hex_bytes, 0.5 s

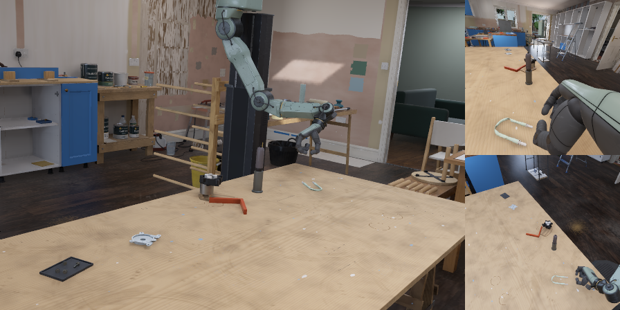R 387 491 2275, 10 86 -49, -98 0 -20, 4, tips 22 40 129, 24 73 130, 8 52 89, -14 49 80. Base. Camera 615, 1 22 98, 100 -7 0

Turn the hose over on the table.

64B804AEA800800800F63800800800800800800800800800800800800800800800
